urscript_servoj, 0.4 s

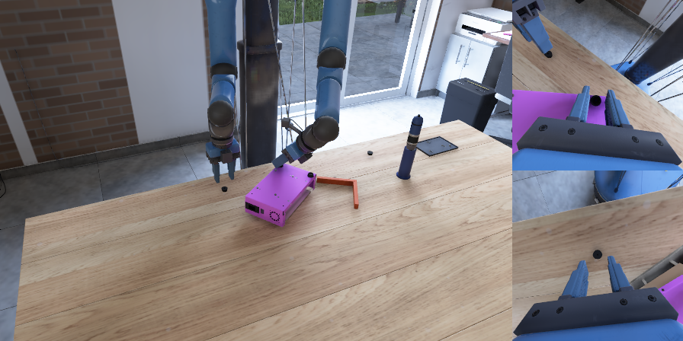R joints 20 -9 105 0 -97 -20, 364 -318 820, 0 0 -100, -1 100 0, 38. L joints -32 28 52 38 -100 63, 383 -130 847, -57 -35 -74, -52 86 0, 30. Torso joints 745. Base. Camera 1356 -606 1547, -77 31 -56, 37 93 0
servoj([0.3431, -0.1507, 1.8329, -0.0013, -1.6871, -0.3577]) # right
rq_move(153) # right
servoj([-0.5538, 0.4836, 0.9126, 0.6575, -1.7448, 1.0951]) # left
rq_move(173) # left
set_torso([0.745])
set_base([0.000, 0.000, 0.0000])

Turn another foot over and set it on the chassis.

servoj([0.3377, -0.1492, 1.7244, -0.0014, -1.5810, -0.3525]) # right
set_base([0.000, 0.000, 0.0003])
